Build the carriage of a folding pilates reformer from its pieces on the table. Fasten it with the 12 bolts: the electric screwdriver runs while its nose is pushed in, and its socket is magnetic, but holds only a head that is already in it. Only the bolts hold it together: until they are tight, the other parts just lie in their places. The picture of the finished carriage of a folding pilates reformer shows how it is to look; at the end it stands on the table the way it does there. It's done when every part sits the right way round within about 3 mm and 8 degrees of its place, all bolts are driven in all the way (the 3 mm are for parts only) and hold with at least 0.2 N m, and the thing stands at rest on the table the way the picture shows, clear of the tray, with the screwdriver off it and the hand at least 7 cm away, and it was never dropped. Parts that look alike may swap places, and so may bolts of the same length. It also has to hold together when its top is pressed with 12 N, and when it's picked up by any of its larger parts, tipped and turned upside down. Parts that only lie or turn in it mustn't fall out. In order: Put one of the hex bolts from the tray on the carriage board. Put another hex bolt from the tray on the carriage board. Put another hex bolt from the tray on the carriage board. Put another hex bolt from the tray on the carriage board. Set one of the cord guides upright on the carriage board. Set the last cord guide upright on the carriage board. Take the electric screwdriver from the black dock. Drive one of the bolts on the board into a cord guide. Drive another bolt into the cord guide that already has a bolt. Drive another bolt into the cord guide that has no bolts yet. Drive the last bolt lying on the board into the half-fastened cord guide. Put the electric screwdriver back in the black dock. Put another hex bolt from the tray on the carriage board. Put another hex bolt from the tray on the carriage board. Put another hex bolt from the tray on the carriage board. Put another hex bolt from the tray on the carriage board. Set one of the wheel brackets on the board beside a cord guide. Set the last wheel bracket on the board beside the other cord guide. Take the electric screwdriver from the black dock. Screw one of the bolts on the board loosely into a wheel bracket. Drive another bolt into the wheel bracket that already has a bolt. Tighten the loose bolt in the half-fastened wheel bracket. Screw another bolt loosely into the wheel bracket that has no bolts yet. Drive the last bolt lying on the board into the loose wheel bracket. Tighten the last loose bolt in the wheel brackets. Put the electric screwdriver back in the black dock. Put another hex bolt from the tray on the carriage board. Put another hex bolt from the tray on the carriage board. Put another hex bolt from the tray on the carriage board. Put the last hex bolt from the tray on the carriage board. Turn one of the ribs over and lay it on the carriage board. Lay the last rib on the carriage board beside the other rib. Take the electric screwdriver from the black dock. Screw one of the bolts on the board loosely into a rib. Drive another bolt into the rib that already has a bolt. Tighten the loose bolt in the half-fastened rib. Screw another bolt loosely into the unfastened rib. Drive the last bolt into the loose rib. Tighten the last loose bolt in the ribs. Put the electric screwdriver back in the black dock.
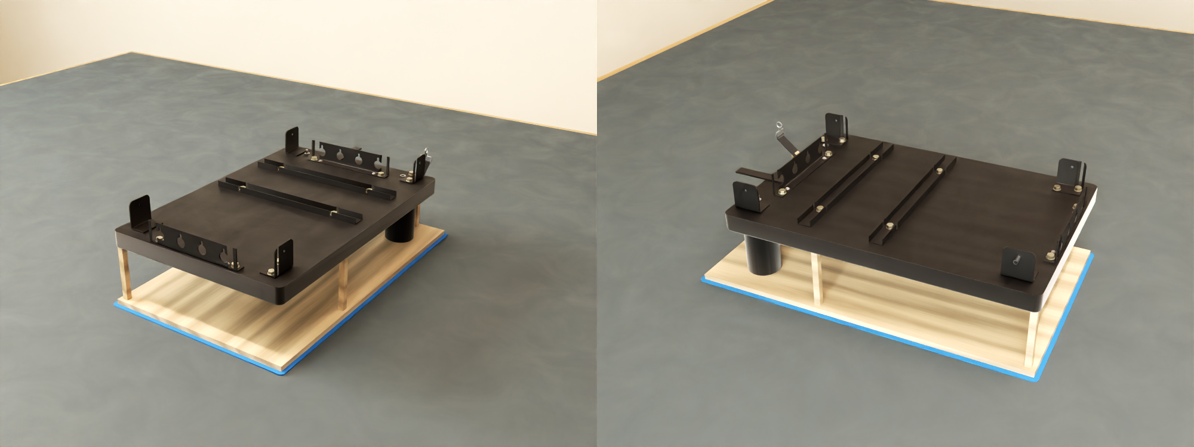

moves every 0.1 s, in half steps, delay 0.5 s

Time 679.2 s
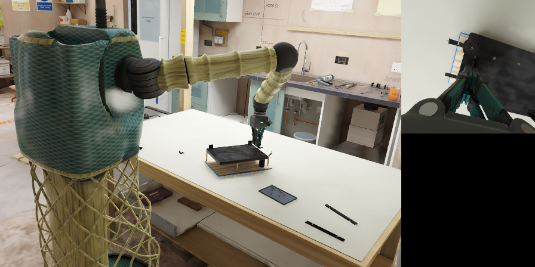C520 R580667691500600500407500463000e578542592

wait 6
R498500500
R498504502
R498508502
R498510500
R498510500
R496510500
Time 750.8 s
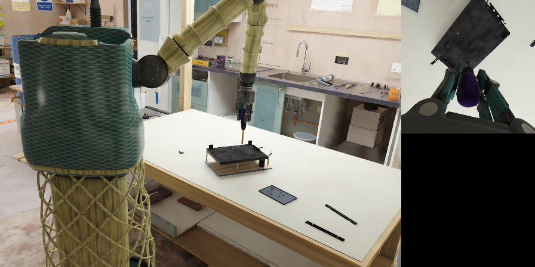C520 R560635697501600501425500566032e550479627

hold
hold
hold
hold
hold
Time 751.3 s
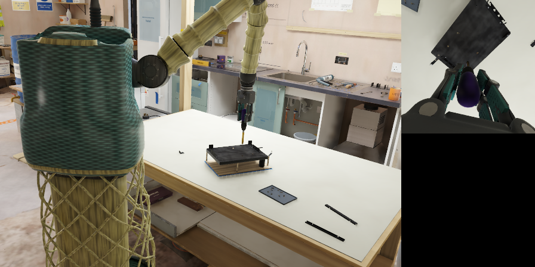C520 R561635697501600501425500566032e550480626

hold
hold
R498496500502500500500
hold
hold
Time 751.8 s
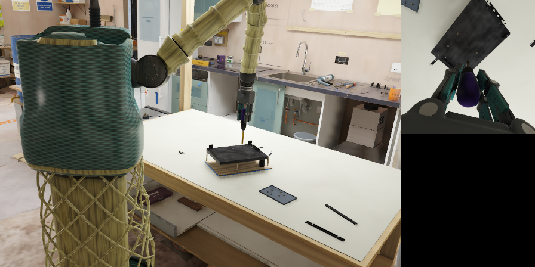C520 R560635697501600501425500566032e550480626

hold
hold
hold
hold
hold
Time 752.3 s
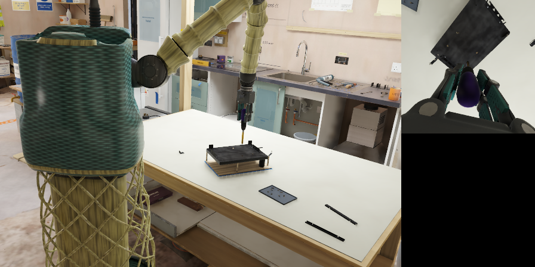C520 R560635697501600502425499566032e550480626

hold
hold
hold
hold
hold
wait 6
